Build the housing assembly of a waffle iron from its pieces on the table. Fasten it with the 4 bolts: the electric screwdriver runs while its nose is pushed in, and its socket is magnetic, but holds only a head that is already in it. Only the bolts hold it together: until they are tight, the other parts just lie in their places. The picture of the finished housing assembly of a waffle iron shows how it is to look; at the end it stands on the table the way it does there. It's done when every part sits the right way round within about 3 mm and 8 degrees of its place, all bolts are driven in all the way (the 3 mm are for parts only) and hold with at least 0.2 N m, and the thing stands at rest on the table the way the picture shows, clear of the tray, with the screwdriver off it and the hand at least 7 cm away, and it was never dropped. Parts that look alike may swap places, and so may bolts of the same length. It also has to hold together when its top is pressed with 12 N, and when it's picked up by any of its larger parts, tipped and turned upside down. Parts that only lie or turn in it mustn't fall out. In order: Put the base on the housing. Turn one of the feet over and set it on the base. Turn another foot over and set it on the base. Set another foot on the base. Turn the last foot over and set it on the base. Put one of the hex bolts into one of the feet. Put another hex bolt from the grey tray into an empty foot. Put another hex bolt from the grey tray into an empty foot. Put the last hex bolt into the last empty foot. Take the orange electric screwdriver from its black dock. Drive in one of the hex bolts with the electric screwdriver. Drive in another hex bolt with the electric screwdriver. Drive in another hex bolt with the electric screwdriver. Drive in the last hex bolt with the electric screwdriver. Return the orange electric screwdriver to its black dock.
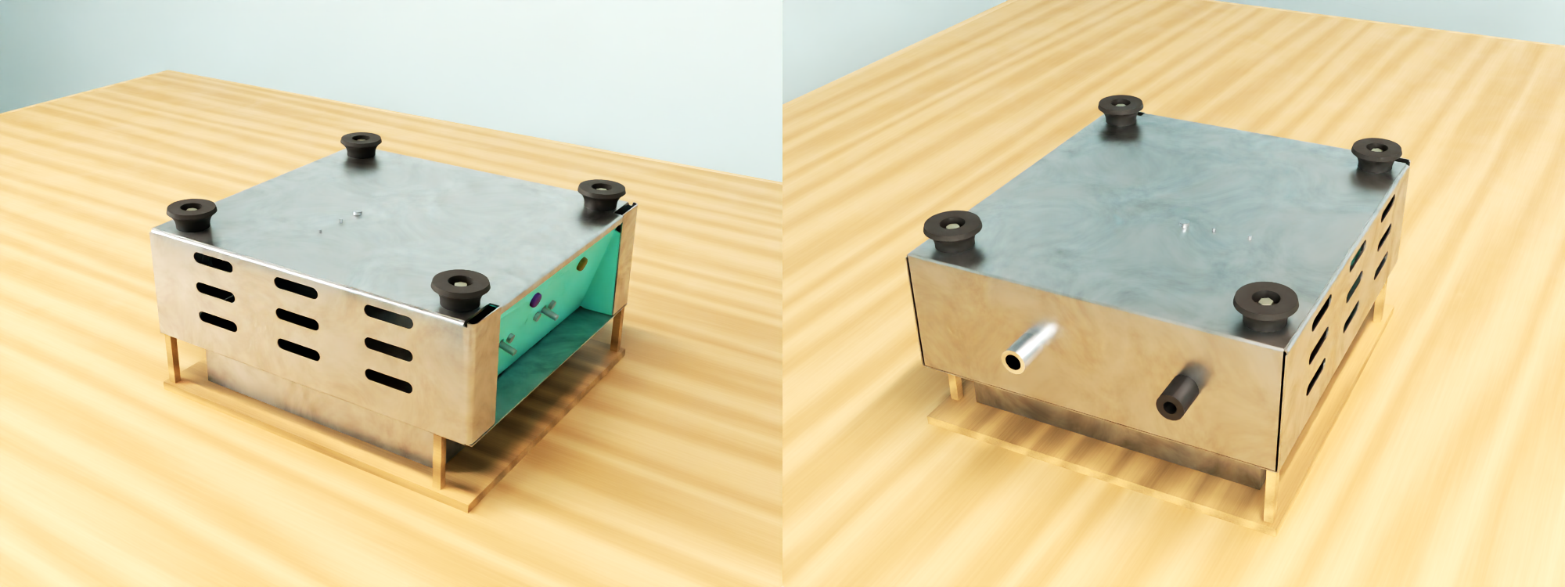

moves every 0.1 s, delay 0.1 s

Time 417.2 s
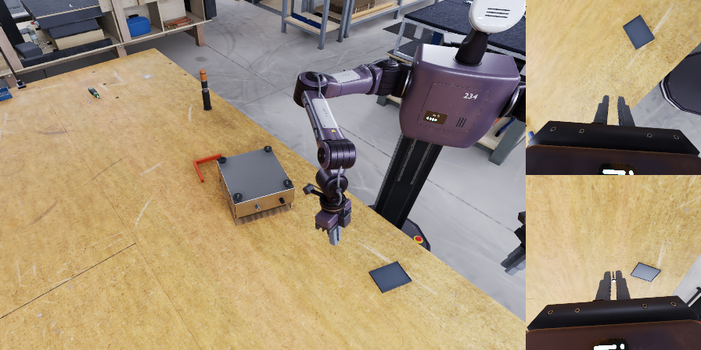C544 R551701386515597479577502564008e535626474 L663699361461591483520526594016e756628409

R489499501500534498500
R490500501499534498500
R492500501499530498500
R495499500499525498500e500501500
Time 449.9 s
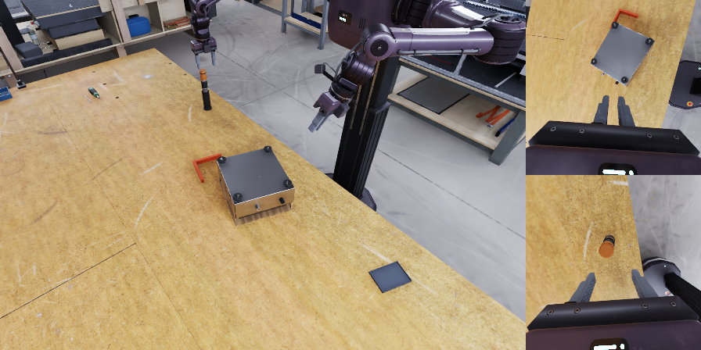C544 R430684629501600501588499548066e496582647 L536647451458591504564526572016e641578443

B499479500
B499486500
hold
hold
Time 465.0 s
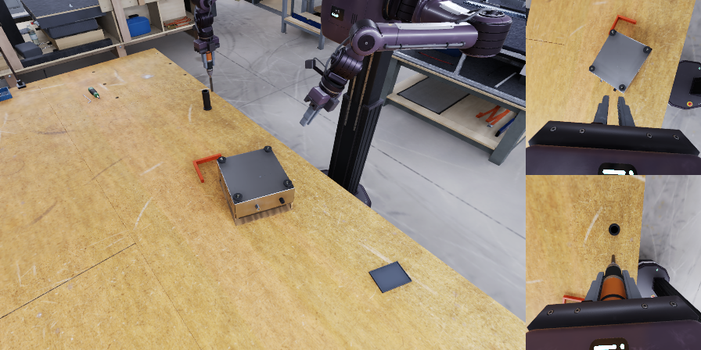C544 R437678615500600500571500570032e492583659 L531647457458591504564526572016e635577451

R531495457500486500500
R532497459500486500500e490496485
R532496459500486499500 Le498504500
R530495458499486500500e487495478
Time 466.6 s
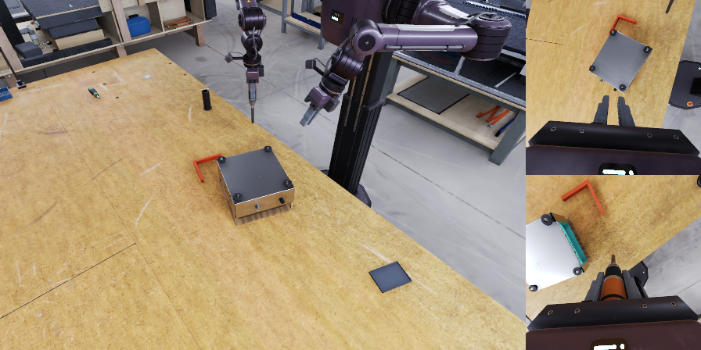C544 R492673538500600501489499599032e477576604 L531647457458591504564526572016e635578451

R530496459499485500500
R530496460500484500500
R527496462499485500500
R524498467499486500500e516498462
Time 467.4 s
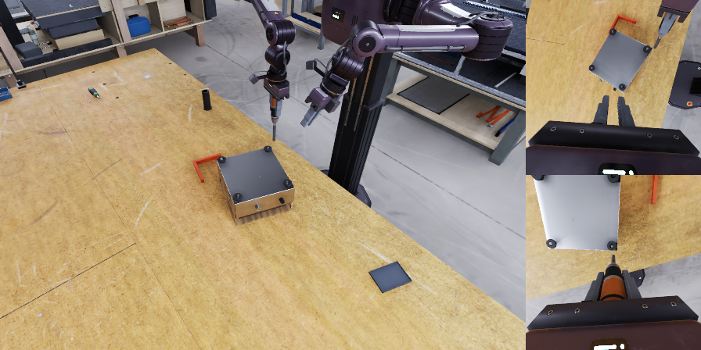C544 R512673510499600500454500589032e488574574 L532647456458591504564526572016e635578451

hold
hold
hold
hold
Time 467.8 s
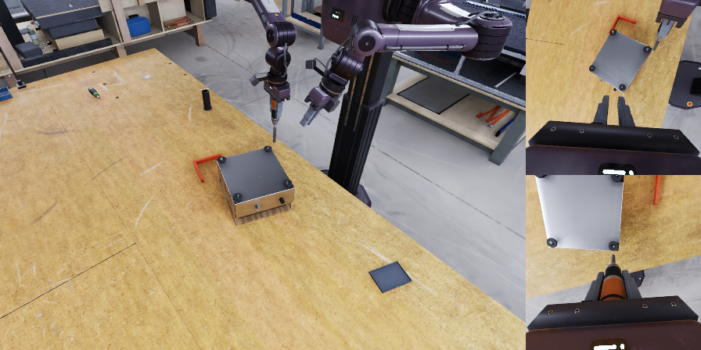C544 R511674510499600500453500588032e488575574 L532647457458591504564526572016e635578451

hold
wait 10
R499499501
R497500501
R495500499
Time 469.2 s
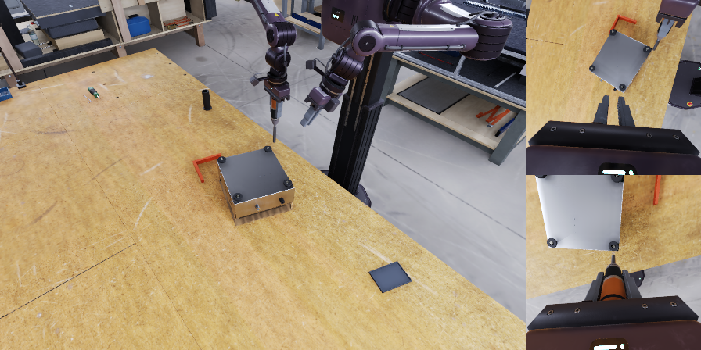C544 R511674510499600500453500589032e488575574 L532647457458591504564526572016e635578451

R492500498
R490500497
R490501497
R492503498
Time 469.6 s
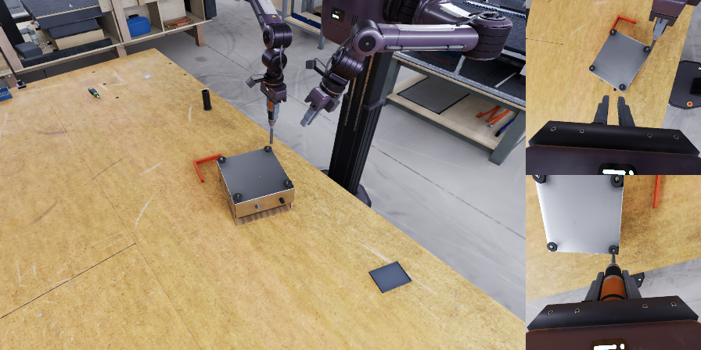C544 R507675508500600500453500588032e488576573 L531647457458591504564526572016e635578451

R495504500
R498503501
R500502501
hold
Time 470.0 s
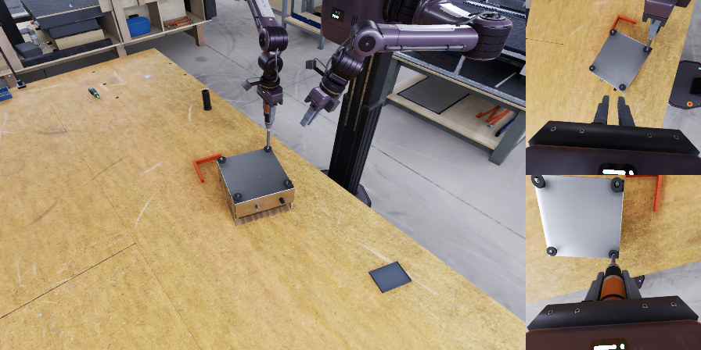C544 R505677507500600500453500588032e488577573 L531647457458591504564526572016e635578451

hold
hold
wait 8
R501500502
R501501502
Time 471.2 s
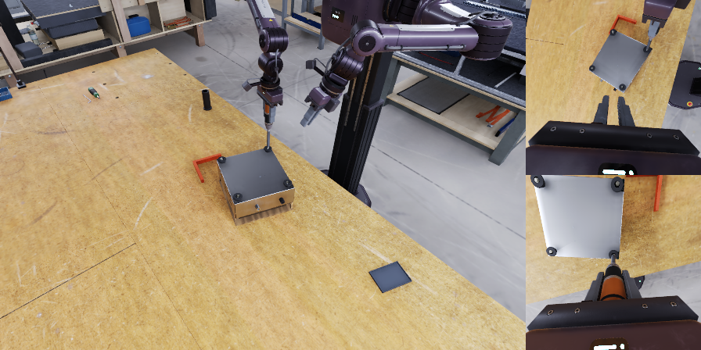C544 R505677507499600500453500588032e488577573 L531647457458591504564526572016e635578451

R500503502
R500503502
R500503502
R501502502
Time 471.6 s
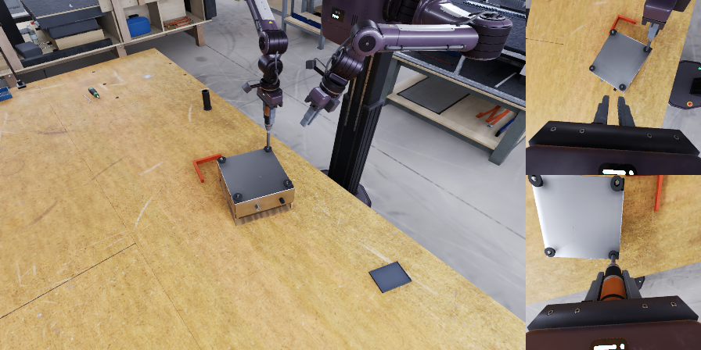C544 R505679507499600500453499589032e488578572 L531647457458591504564526572016e635578451

R501503501
R500502500
hold
R500502500
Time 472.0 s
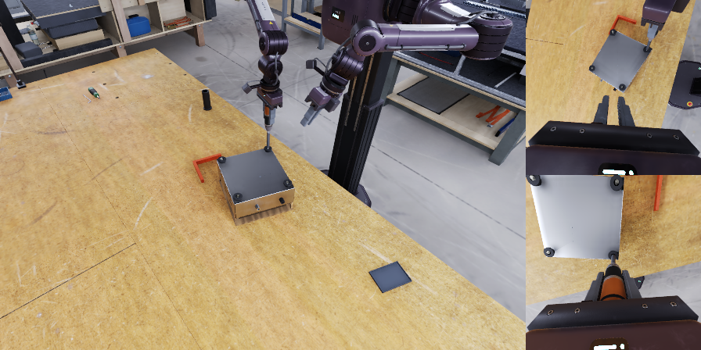C544 R505679507500600501454499589032e489578572 L532647457458591504564526572016e635578451

hold
hold
hold
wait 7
R500502500
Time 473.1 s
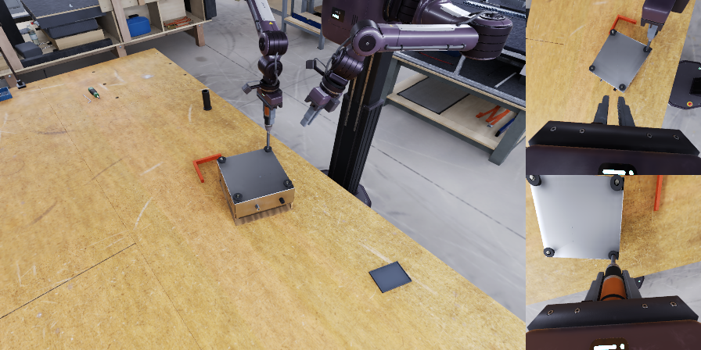C544 R505679507500600501454499589032e489578571 L532647457458591504564526572016e635578451

R500504500
R500505501
R500505501
R501505502
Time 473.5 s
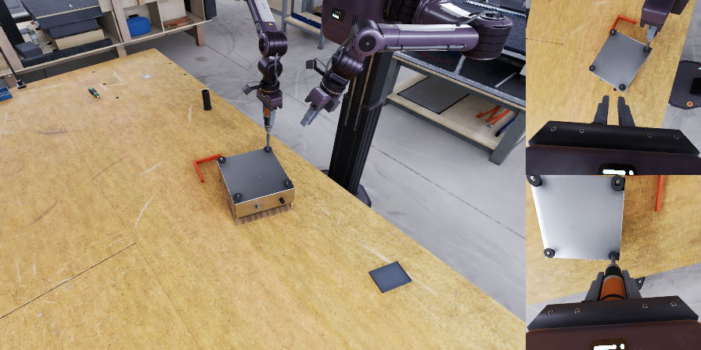C544 R505680506499600500453499589032e489579571 L532647457458591504564526572016e635578451

R501505502
R501505502
hold
R500506501
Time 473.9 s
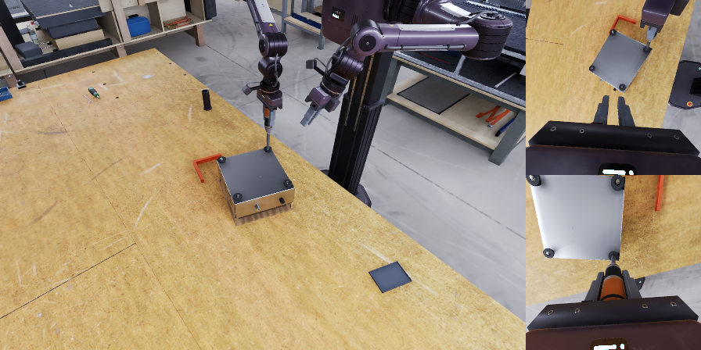C544 R505680507499600500454499589032e489579571 L532647457458591504564526572016e635578451

hold
R501506502
hold
R500506502
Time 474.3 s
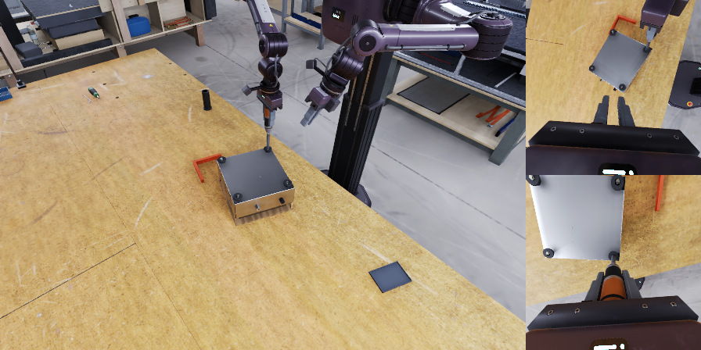C544 R505681506499600501454499589032e489579571 L532647457458591504564526572016e635578451

R500506502499500499500
hold
hold
hold
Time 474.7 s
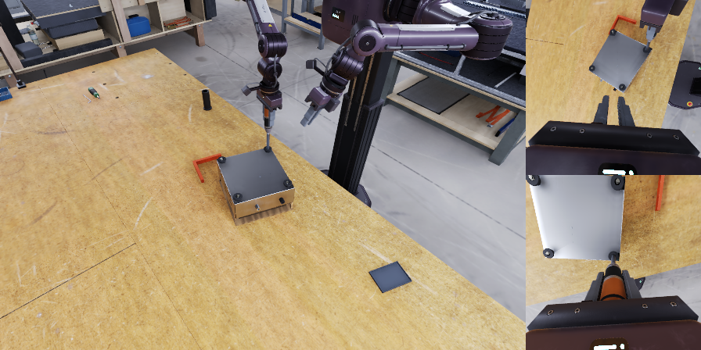C544 R505681507500600500454500589032e489579571 L532647457458591504564526572016e635578451

hold
hold
Re497524504
Le498500500
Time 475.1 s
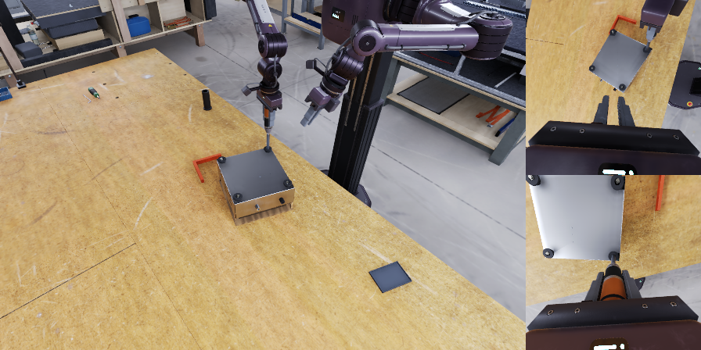C544 R505681506499600501453499588032e488583572 L532647457458591504564526572016e635577451

Re499509502
Le498503500
Re501502498
hold
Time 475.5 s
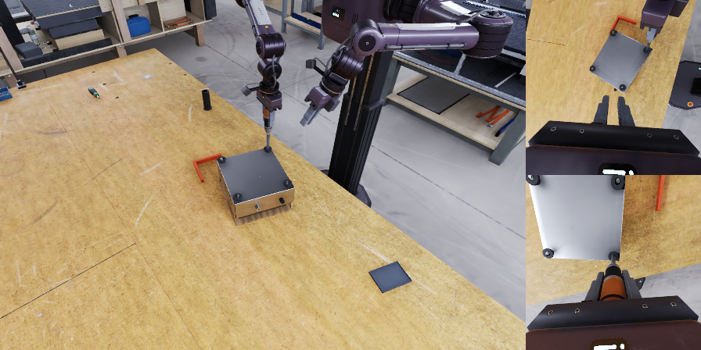C544 R505681507500600500454500589032e488585573 L532647457458591504564526572016e635577451

hold
R501506502
R501505502
R501506502
